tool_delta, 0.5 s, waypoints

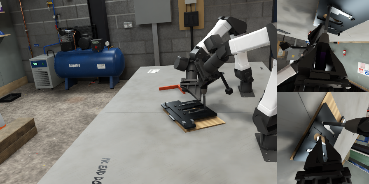R 251 477 1221, -19 72 -67, -27 -69 -67, 11. L 261 394 1171, -35 63 70, -90 0 -44, 31. Camera 540, -3 32 95, 100 10 0

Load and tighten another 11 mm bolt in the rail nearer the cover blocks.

L500500500500500500490
